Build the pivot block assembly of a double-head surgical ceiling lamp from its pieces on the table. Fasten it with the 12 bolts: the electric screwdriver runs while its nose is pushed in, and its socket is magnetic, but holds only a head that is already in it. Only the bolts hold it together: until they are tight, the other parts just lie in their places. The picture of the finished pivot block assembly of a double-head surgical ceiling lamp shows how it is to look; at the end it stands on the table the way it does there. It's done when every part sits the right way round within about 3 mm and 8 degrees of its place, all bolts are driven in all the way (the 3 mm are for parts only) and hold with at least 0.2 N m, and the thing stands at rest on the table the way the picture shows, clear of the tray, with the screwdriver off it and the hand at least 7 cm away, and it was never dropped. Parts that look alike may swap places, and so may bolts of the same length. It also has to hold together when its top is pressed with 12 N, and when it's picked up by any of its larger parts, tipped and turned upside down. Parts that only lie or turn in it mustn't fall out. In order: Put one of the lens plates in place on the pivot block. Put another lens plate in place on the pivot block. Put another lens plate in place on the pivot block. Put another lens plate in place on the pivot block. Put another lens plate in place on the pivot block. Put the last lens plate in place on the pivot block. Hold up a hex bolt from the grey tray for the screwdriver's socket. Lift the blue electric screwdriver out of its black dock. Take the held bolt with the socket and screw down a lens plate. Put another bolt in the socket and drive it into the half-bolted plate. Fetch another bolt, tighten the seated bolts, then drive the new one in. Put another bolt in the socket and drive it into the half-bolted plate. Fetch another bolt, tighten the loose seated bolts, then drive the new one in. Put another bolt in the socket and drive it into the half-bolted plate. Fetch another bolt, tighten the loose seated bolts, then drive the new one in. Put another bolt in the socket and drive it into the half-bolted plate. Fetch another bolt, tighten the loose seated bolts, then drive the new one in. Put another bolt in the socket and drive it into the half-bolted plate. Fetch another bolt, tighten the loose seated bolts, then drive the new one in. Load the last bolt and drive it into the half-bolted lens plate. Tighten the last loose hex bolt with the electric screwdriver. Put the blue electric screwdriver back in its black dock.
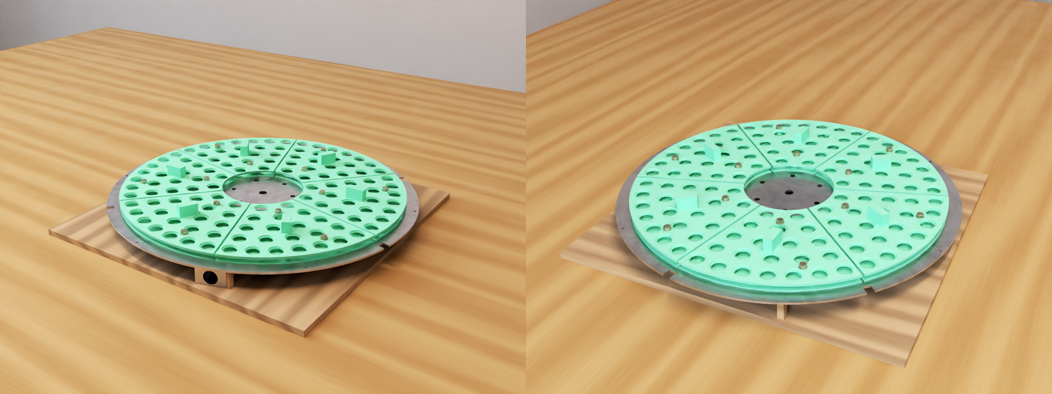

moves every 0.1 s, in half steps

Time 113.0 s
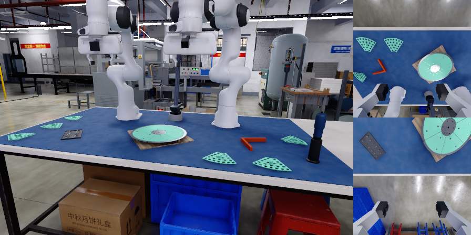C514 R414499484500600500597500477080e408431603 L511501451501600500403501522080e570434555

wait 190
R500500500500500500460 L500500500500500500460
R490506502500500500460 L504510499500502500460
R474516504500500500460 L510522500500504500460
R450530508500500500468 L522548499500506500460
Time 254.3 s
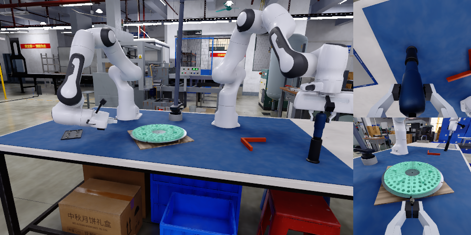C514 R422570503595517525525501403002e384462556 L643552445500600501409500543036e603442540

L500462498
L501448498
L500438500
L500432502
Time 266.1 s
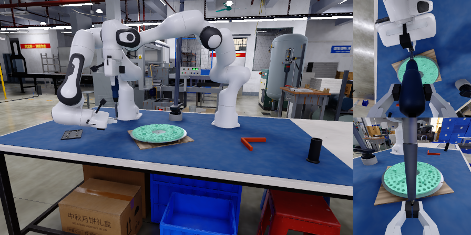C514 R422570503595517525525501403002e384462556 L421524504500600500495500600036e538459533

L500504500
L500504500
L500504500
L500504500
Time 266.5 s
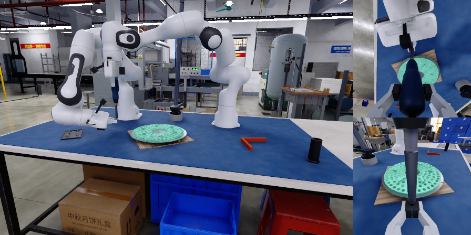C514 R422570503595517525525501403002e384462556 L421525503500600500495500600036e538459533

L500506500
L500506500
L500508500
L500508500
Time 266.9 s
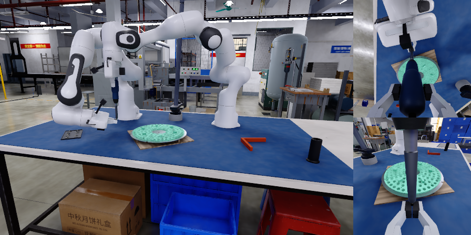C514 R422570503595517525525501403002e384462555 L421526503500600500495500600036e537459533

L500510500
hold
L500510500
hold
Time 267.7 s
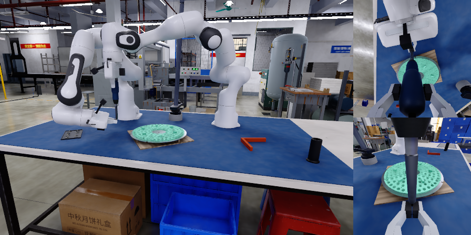C514 R422570503595517525525501403001e384462556 L421526503500600499495501600036e537459533

L500502502500486500500
L500502502500480500500
L500502502500482500500
hold
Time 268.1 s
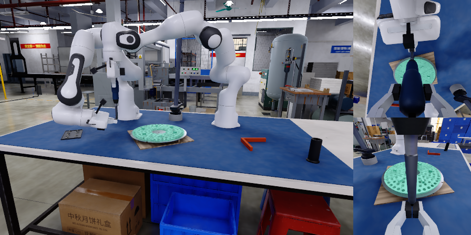C514 R422570503595517525526500403002e384462556 L421526503501600499483501598036e537459534

R500498500500500500515 L500502500
R500498500500500500512 L500502500
hold
L500502500500498500500
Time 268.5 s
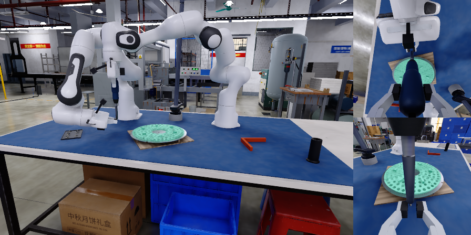C514 R422570503595517525526500403013e384462556 L421526504501600500482500598036e537459534

hold
R500500500 L500502500
hold
hold
L500496498500502500500
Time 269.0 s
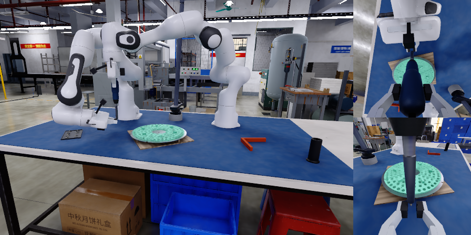C514 R422570503595517525526500403014e384462556 L421526504501600500481500598036e537459534

L500490498500506500500
L500482500500508500500
L498476500500508500500
L498478500500508500500e503500497
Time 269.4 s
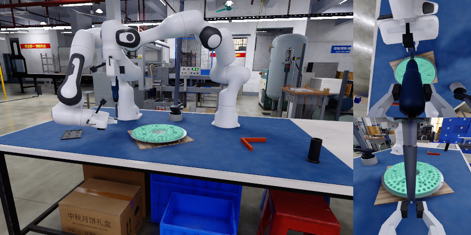C514 R422570503595517525526500403014e384462556 L421523503501600500486500599036e537459534

L500482502500510500500
L500486500500510500500
L500488500500508500500
L500492500500506500500
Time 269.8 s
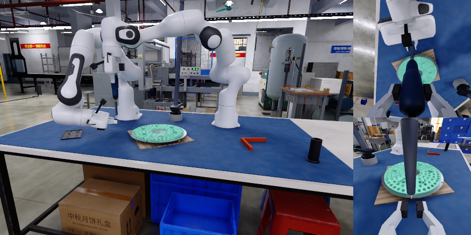C514 R422570503595517525526500403014e384462556 L421521503501600500493500600036e538459533

L500494500500504500500
hold
hold
hold
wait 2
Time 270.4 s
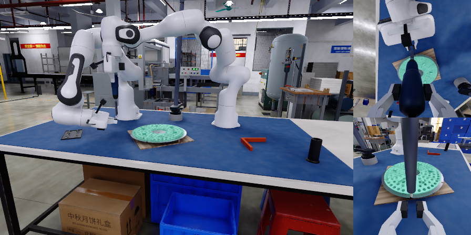C514 R422570503595517525526500403014e384462556 L421520503501600500495500600036e538459533

hold
hold
hold
hold
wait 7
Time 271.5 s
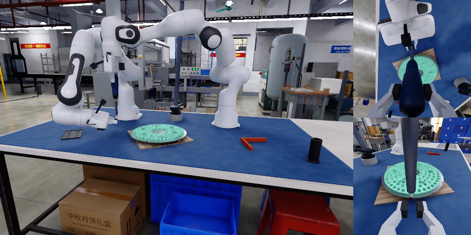C514 R422570503595517525526500403014e384462556 L421520503501600500495500600036e538459533

hold
hold
hold
hold
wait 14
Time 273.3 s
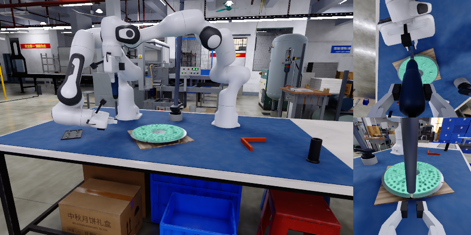C514 R422570503595517525526500403014e384462556 L421520503501600500495500600036e538459533

hold
hold
hold
hold
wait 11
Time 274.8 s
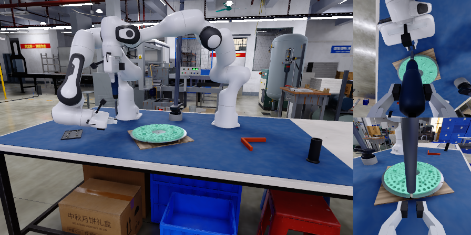C514 R422570503595517525526500403014e384462556 L421520503501600500495500600036e538459533

hold
hold
hold
hold
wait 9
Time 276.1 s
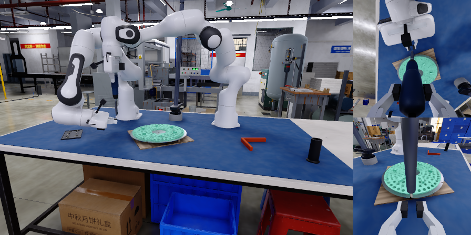C514 R422570503595517525526500403014e384462556 L421520503501600500495500600036e538459533

hold
hold
hold
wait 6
R494500499499500502496 L507498504
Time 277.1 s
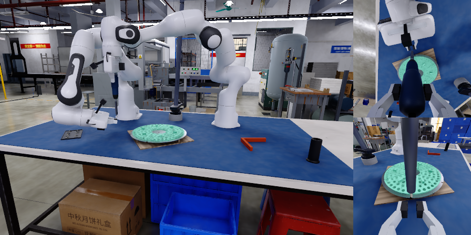C514 R422570503595517525526500403014e384462556 L421520504501600500495500600036e538459533

R483502496497500505500 L521498511
R465504492497500511500 L541496525
R444508489495500520500 L565498538
R430510492492500527500 L582504548
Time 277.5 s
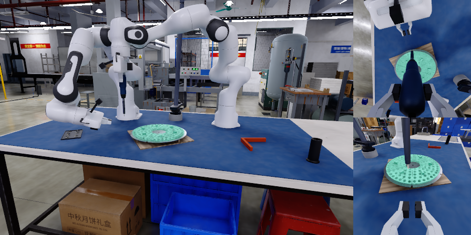C514 R412571502593528525526500403009e384461557 L432520510500600499495501600036e546450537

R427512505491498531500 L588514549
R430512515490498533500 L590520550
R431512519490498535500 L590520550
R431512519490498535500 L590518550
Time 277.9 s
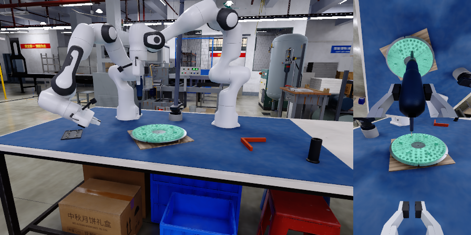C514 R397574505583551523527500404009e385455562 L452524520500600500495500600036e560437553

R431512519488498536500 L588520549
R431510519488498536500 L588522549
R429512519491498537500 L590520550
R429512519491498537500 L588518551
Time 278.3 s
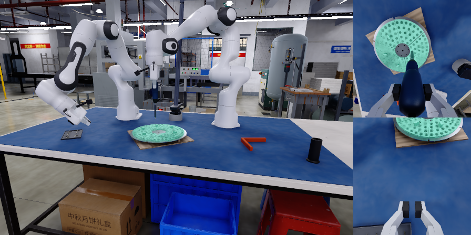C514 R381576509566572519528500404009e387450567 L471530531500600500495500600036e565433585

R431512519488498536500 L586518549
R431510519488498536500 L579518547
R431510519489498538500 L568516541e539520575
R430510517489498538500 L551520531
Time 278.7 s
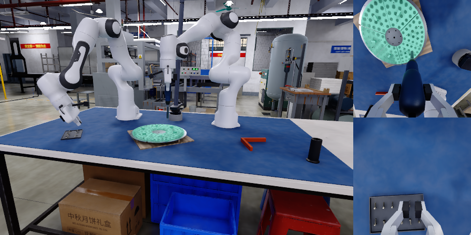C514 R366578514545588513529499404009e389446572 L487534539500600499495501600036e575436606

R431510519488498536500 L534526521
R431512519488498536500 L520528514
R432514517488498536500 L512522507
R444520514490498533500 L505512503
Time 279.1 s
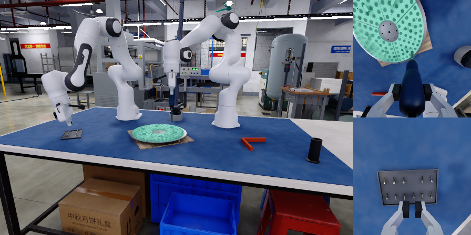C514 R352581517521598505530499405009e390444575 L492539542501600500495500600036e577437609

R458528512491498531500 L502504501
R471530507492498527500
R481528505493500522500
R486522503494500518500
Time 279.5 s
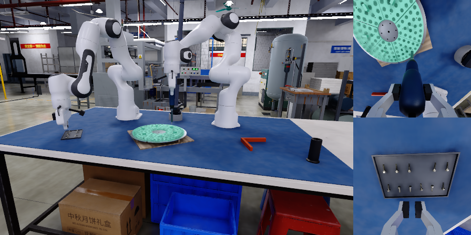C514 R346586519504600500531499405009e390446572 L492540542501600500495500600036e577437608

R493516504497500511500
R496508501
R500504500500500502500
hold
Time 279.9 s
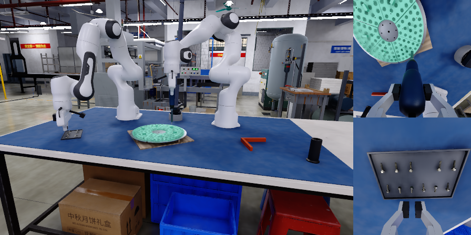C514 R345588519500600499531499405009e390447570 L492540542501600500495500600036e577437608

hold
hold
hold
hold
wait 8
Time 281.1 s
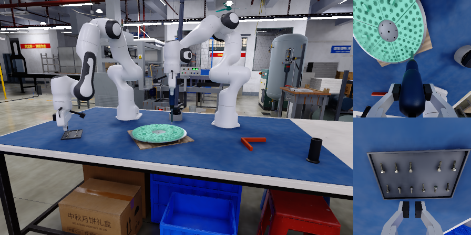C514 R345588519500600499531500405009e390447570 L492540542501600500495500600036e577437608

hold
hold
hold
hold
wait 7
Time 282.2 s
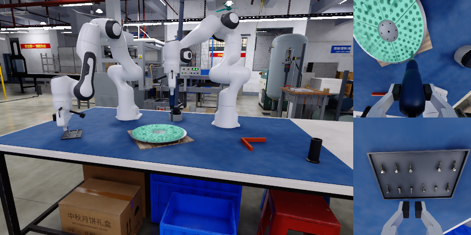C514 R345588519500600499531499405009e390447570 L492540542501600500495500600036e577437608

hold
hold
hold
hold
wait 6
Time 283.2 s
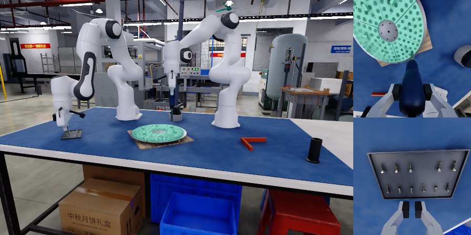C514 R345588519500600499531500405009e390447570 L492540542501600500495500600036e577437608

hold
hold
hold
hold
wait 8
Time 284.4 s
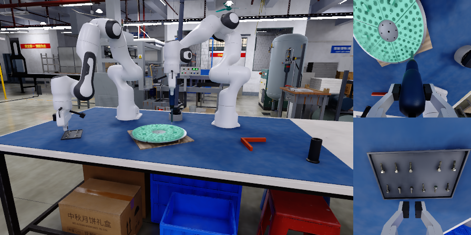C514 R345588519500600499531500405009e390447570 L492540542501600500495500600036e577437608

hold
hold
hold
hold
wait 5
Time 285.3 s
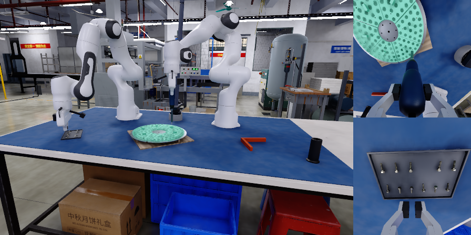C514 R345588519500600499531500405009e390447570 L492540542501600500495500600036e577437608

hold
hold
hold
hold
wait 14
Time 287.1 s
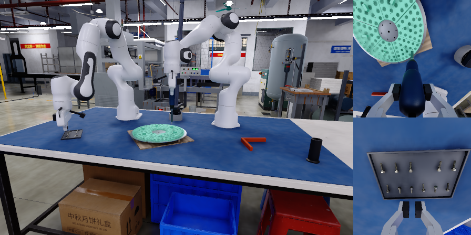C514 R345588519500600499531500405009e390447570 L492540542501600500495500600036e577437608

hold
hold
R500506502 L498500500
R500516502 L498502500
R500524502 L498506500
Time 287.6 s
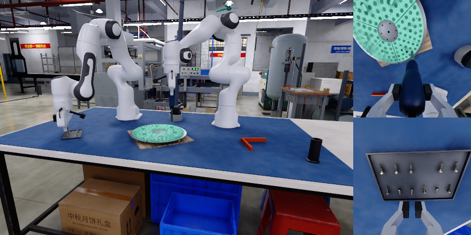C514 R345589519500600499531500405009e390448569 L492540542501600500495500600036e577437608

R500522500 L500508502
R500518500 L500508502
R500512500 L500506500
R500508500 L500504500
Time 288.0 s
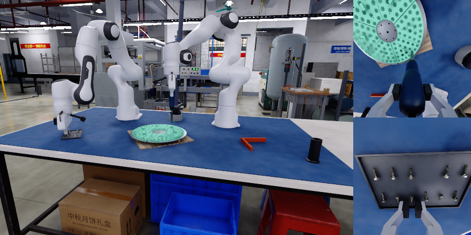C514 R345593519500600499531500405009e388450566 L492542542501600500495500600036e576436607

R500506500 L500502500
R500504500 L500502500
L500502500
L500502500
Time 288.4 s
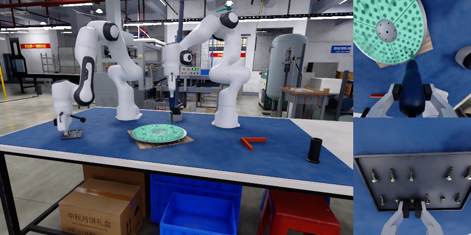C514 R345594519500600499531500405009e388451566 L492543542501600500495500600036e575436606

L500502500
L500502500
hold
hold
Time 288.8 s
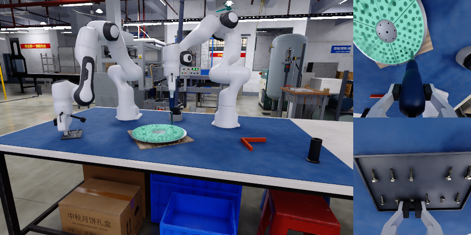C514 R345594519500600499531499405009e388451566 L492544542501600500495500600036e575436606

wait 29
R500500500500500500503
R500500500500500500503 L500500498
R500502500500500500503 L500502498
R502502500500500500495 L500502498
R502502501 L500502500
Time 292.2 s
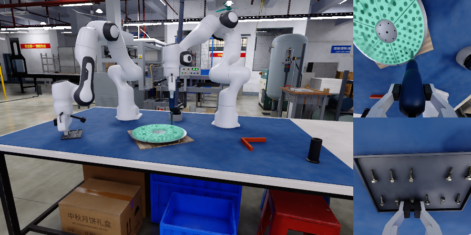C514 R345594519500600499531500405005e388451566 L492544542501600500495500600036e575436605

R504500501 L502502500
L502504500
R502500501
L500502500
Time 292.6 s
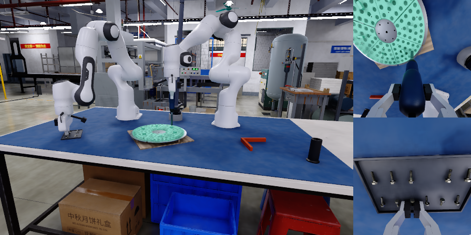C514 R346595520500600499531500405005e388451566 L492545542501600500495500600036e574436605

R500502500
hold
hold
R500502498500500500495
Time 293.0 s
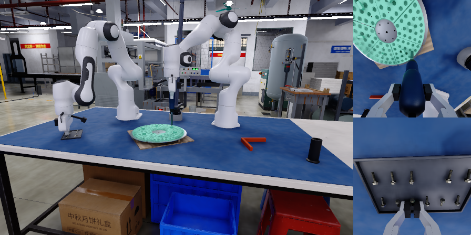C514 R346595520500600499531500405005e388451566 L492545542501600500495500600036e574436605

hold
hold
hold
hold
